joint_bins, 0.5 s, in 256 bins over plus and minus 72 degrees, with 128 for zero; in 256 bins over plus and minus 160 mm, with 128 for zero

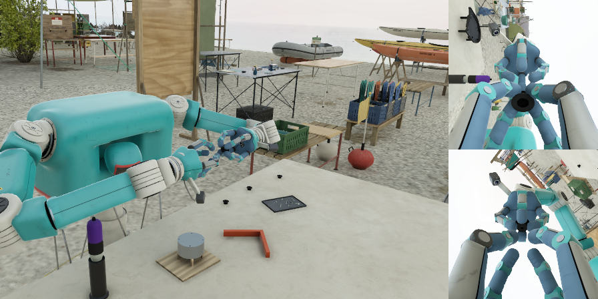R joints 63 49 -44 102 -37 35 30, 469 -16 350, 0 100 0, -100 0 0, 19, tips 0 -16 123, 16 0 123, 0 16 123, -16 0 123. L joints 61 52 -42 103 -35 37 -16, 469 41 352, 0 -100 0, 71 0 70, 13, tips 0 13 121, 12 0 121, 0 -13 121, -13 0 121. Torso joints 378. Base. Camera 1049 -732 675, -57 76 -32, 79 61 5

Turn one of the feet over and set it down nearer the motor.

134 139 123 131 126 133 136 38 128 128 128 128 128 128 128 128 128 128 128 128 126 133 129 130 129 131 128 0 128 128 128 128 128 128 128 128 128 128 128 127 128 128 128 128
